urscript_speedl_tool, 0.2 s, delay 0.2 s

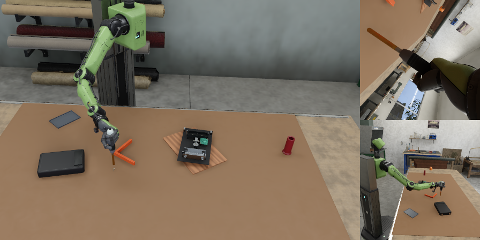R -284 989 1101, -15 5 -99, 99 4 -14, 0, tips 35 64 103, 20 38 66, 5 37 66, -10 36 59. Base. Camera 1953, 3 60 80, 100 -4 0

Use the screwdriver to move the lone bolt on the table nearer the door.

speedl(in_tool([0.026, -0.001, 0.000, 0.00, 0.00, 0.00]), a=5)
rq_move(255)
set_thumb([0.000, 0.000, 0.000])
set_index([0.000, 0.000, 0.000])
set_middle([0.000, 0.000, 0.000])
set_ring([0.000, 0.000, 0.000])
set_base([0.000, 0.000, 0.00])
